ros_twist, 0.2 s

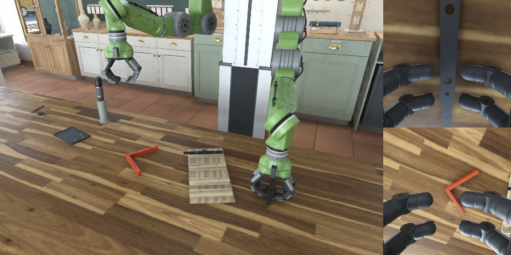R 492 -301 280, 0 0 -100, -43 91 0, 26, tips 18 -21 130, 18 21 131, -18 21 131, -18 -21 130. L 547 271 2, 0 0 -100, -7 100 0, 26, tips 18 21 131, 18 -21 131, -18 -21 130, -18 21 131. Base. Camera 1255 344 589, -80 -39 -46, -43 90 -1

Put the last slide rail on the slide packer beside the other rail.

right_twist: {linear: {x: 0.000, y: 0.000, z: 0.000}, angular: {x: 0.00, y: 0.00, z: 0.00}}
right_gripper: {position: 0.026}
right_thumb: {thumb_x: 0.000, thumb_y: 0.000, thumb_z: 0.000}
right_index: {index_x: 0.000, index_y: 0.000, index_z: 0.000}
right_middle: {middle_x: 0.000, middle_y: 0.000, middle_z: 0.000}
right_ring: {ring_x: 0.000, ring_y: 0.000, ring_z: 0.000}
left_twist: {linear: {x: 0.001, y: 0.001, z: -0.005}, angular: {x: 0.00, y: 0.00, z: 0.00}}
left_gripper: {position: 0.026}
left_thumb: {thumb_x: 0.000, thumb_y: 0.000, thumb_z: 0.000}
left_index: {index_x: 0.000, index_y: 0.000, index_z: 0.000}
left_middle: {middle_x: 0.000, middle_y: 0.000, middle_z: 0.000}
left_ring: {ring_x: 0.000, ring_y: 0.000, ring_z: 0.000}
cmd_vel: {linear: {x: 0.000, y: 0.000}, angular: {z: 0.00}}
